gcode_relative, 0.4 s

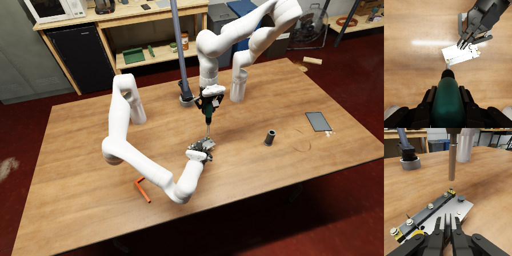R 443 -27 73, -78 47 -41, 52 86 0, 6. L 369 27 274, 0 0 -100, 0 -100 0, 35. Camera 1001 -186 923, -64 13 -76, 26 96 -5

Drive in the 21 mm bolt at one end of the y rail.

T1 G91 G1 X0.0 Y0.0 Z0.0 A0.0 B0.0 C0.0 S8.1
T2 G91 G1 X-1.3 Y-0.3 Z-5.6 A0.0 B0.0 C0.0 S25.7
